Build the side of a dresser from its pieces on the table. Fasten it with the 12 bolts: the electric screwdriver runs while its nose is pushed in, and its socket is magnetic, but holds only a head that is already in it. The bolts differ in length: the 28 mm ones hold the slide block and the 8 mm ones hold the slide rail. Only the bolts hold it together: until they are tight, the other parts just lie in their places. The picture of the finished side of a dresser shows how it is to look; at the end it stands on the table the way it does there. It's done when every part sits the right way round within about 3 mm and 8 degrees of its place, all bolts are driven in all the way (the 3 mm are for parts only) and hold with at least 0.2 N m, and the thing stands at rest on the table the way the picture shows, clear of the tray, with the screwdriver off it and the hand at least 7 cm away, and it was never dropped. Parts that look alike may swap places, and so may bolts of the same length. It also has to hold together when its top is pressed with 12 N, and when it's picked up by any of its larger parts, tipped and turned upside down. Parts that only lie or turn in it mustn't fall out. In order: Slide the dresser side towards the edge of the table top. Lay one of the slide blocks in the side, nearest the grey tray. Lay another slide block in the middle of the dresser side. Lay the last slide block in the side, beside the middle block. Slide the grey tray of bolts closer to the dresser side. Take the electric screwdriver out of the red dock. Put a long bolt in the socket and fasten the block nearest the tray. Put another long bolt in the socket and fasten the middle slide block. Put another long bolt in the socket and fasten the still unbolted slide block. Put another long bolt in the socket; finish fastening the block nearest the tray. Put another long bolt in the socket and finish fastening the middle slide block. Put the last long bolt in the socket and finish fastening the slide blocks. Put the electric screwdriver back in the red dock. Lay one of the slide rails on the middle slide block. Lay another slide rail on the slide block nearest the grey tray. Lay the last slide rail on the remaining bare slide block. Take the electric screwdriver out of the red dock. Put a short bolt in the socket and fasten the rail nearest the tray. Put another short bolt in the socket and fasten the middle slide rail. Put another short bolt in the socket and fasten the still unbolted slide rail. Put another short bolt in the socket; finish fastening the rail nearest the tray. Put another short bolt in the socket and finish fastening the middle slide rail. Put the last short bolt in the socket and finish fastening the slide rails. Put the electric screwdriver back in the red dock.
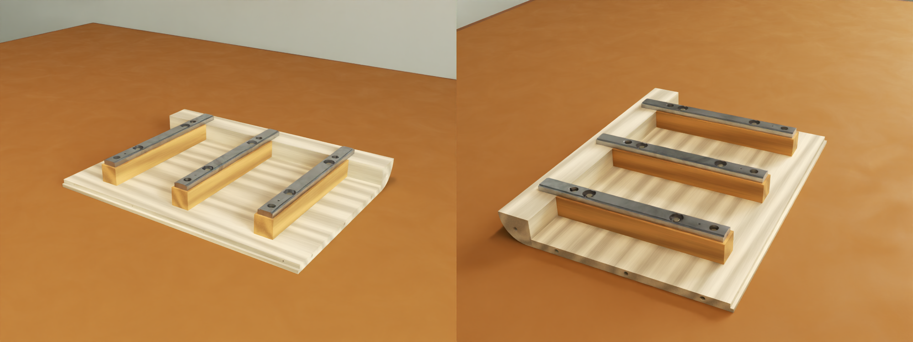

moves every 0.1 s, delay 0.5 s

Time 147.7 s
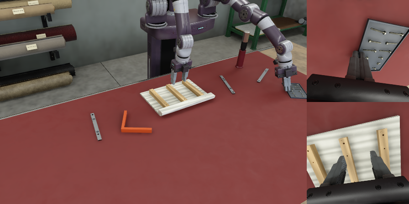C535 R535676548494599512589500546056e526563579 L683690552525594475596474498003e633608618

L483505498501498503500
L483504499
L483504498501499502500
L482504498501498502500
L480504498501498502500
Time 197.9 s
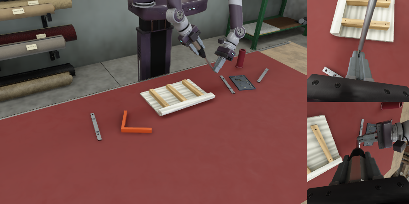C535 R561637558559579515569441542033e515528574 L585670564452578458453518587002e598565620

R500499501511515503500 L499498500
R500499501511515503500
R500499502511515503500
R500499502509512502500
hold
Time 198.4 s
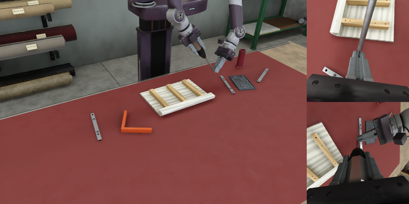C535 R561637558558580515578440518033e515527573 L585670565453578459453517587002e598565620

R500499501 L500499501500500500490
R499498501500500500500
R499498501
hold
hold
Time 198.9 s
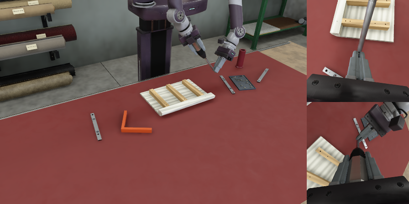C535 R561637558558580514581443486033e516527573 L585670564452578459453517587000e598565620

hold
L499498501499500500500
hold
hold
Re497505507
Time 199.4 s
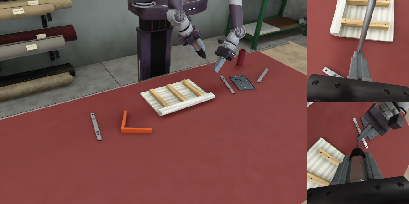C535 R561637558558580514581444486033e516527573 L585670564452578459453517587000e598565620

hold
hold
L500498500
L499501500500500500514
L499500500500500500512
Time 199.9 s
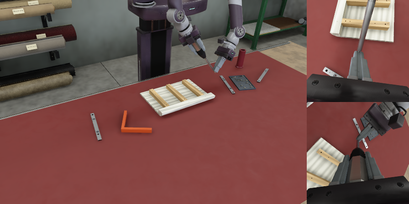C535 R561637558558580514581443486033e515527574 L585669564453578458453518587000e598565620

hold
L500499502
R497496501 L503496504500500500497
R493490499 L509489509499502499500
R490486496499499501500 L515487512496509495500
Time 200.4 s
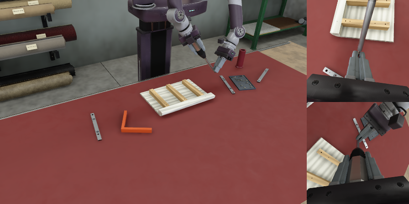C535 R561637558558580515581444486033e515528575 L585670564453578458453518587013e597565620

R488484492496496504500 L517493510491520489500
R489487488493493507500 L516501507488529484500
R494495486491490511500 L516505506487533482500
R499502486490488513500 L515506505487533483500
R501504485489487513500 L515506505487533484500
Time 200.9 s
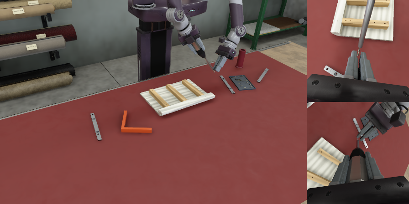C535 R559634557557581514582444487033e513525576 L589666567453578459459522588008e599562623

R500503485490487514500 L515505505487534484500
R500500485491487513500 L514506505487534485500
R499499484491487513500 L515505504487534486500
R499501485492487513500 L516505505488534486500
R499501486494488512500 L516505505488535486500
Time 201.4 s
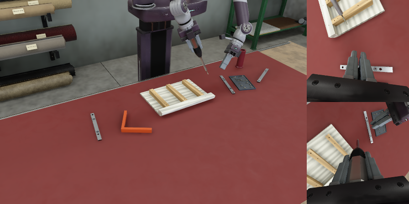C535 R556633550540591511591459508033e516522577 L597668569455582465516546587008e602565624

R498501488495490510500 L515504504488535487500
R498500490496492509500 L514504504489535488500
R499500493497493507500 L514504505489535489500e508506495
R500499496498495504500 L515504505489536489500e511502492
R500499499 L515505504489536490500e511501490
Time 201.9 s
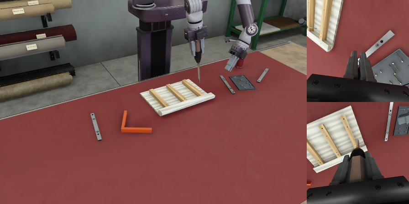C535 R555634542514599503592486535033e523524577 L606672572457586473575550543008e605570624

L515505503489536491500e512502490
L516506504489537491500e512503490
L516506504490537491500e511503491
L516505504490537492500e511504491
L515504504490536493500e510504493
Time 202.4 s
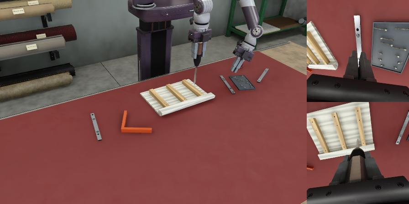C535 R555635537501600499588500547033e527526576 L614675573460590482590535474008e610572622

L514504505491534494500e510503493
L511503505493529496500
L508502503495522497500
L505501502496514498500e503503497
L502500501498506499500
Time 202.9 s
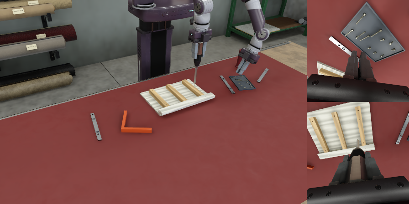C535 R555635537501600499588500547033e527526576 L623678575463593490554513417008e616574617

hold
L499499501500500499500
hold
hold
L499499500
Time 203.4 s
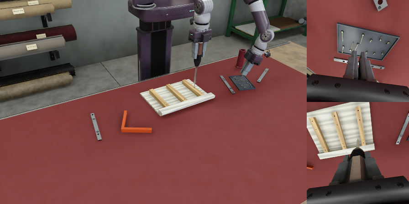C535 R555635537501600499588500547033e527526576 L628680576465594495515501401008e619575616

hold
hold
hold
R504499498
R514502494
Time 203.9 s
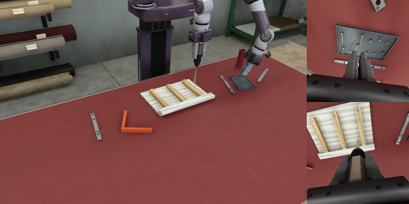C535 R555635537501600499588500547033e527526576 L629680576466594495514500401008e618575616

R520505491501500500500
R520506491
R514507494
R505508498
R500506501
hold
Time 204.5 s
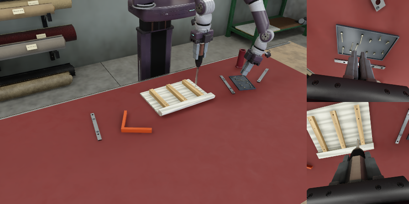C535 R559637535500600500588500547033e530530574 L628680576466594495514500401008e618575616

R499499501
hold
hold
hold
R499499501
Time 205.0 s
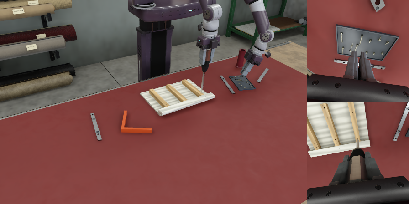C535 R564641533500600500588500547033e533535572 L629680576466594495514500401008e618575616

hold
R499499501
R499500501
hold
R499500501
hold
R499500501
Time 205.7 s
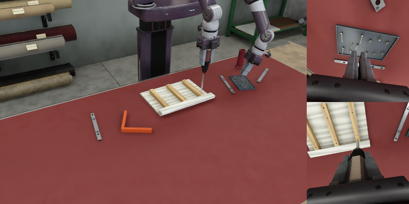C535 R564642533500600500588500547033e533535572 L629680576466594495514500401008e618575616

hold
R499499501
R499499500
hold
R499498501
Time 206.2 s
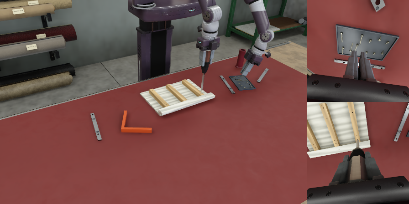C535 R564643533500600500588500547033e533536572 L629680576466594495514500401008e618575616

hold
hold
R499499501
R499502501
R499504501
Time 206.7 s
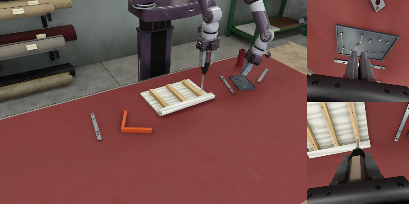C535 R564643533501600500588500547033e533536572 L629680576466594495514500401008e618575616

R498505501
R498505501
R499504501
R499504501
R499504501
R499505501
R499504501
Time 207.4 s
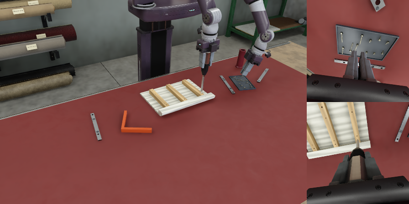C535 R564646533500600500588500547033e533538571 L629680576466594495514500401008e618575616

hold
R498503502
R498504502
hold
hold
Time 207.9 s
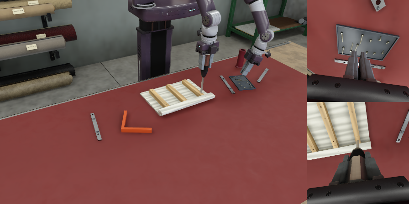C535 R564648533500600500588500547033e534540571 L629680576466594495514500401008e618575615

hold
hold
hold
hold
R499503501e499509502
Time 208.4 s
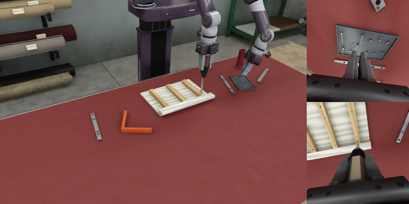C535 R564648533501600499588500547033e534540571 L629680576466594495514500401008e618575615

R499504501
hold
hold
hold
R498504501
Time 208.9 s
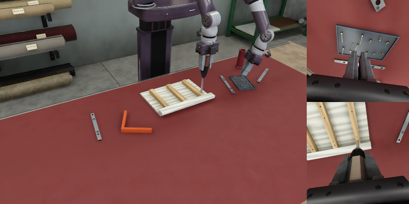C535 R564648533501600500588500547033e534541571 L629680576466594495514500401008e618575616

hold
hold
R498504502
hold
hold
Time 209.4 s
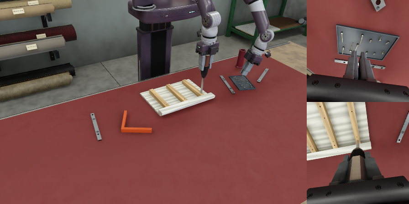C535 R564648533500600500588500547033e533541571 L629680576466594495514500401008e618575616

R499504501
hold
hold
R498504502
hold
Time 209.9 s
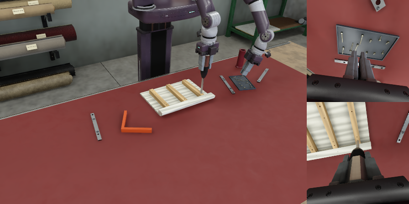C535 R564649533501600500588500547033e533541571 L629680576466594495514500401008e618575616

hold
R499504501
hold
R498504501
R498504502 L501504500
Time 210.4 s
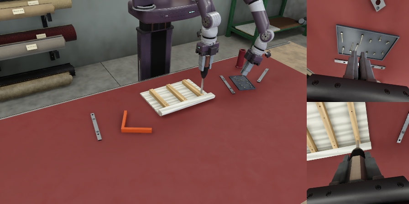C535 R564649533501600500588500547033e533542571 L629680576466594495514500401008e618575616

L505511500
L506514500
R499505501 L505513500
L503511500
L501510500
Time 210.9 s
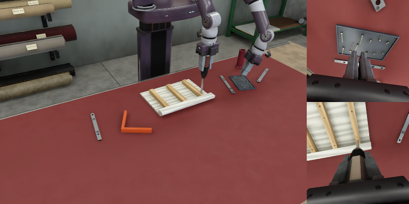C535 R564649533501600500588500547033e533542571 L629680576466594495514500401008e618576616

L500506500
hold
hold
hold
hold
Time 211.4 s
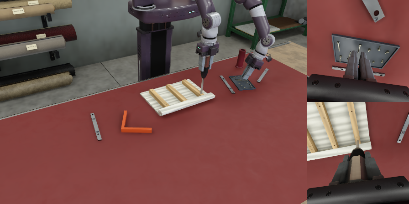C535 R564649533500600500588500547033e534542571 L631688576466594496514501401008e620584616

L499500501
R498504502 L499502501
R498505502 L499502500
L499502500
hold
